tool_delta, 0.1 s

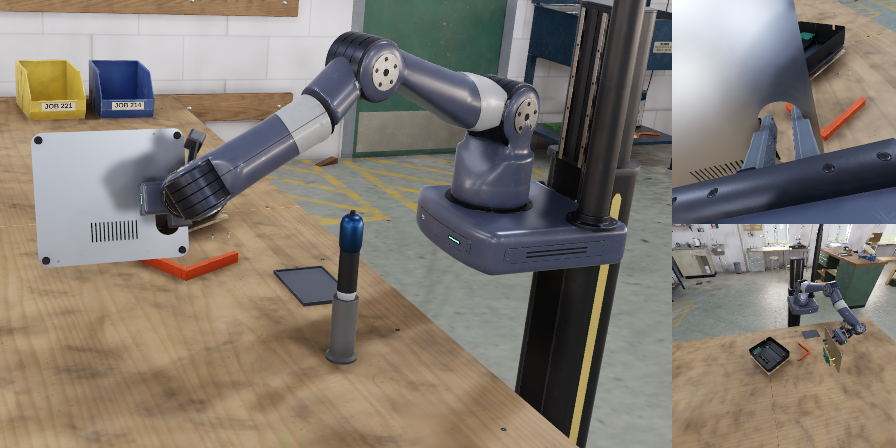R -236 493 1442, -33 38 86, 93 -2 36, 19. Base. Camera 664, 3 33 94, 100 -8 0

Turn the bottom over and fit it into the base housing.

R501500499501500502517 B500494500
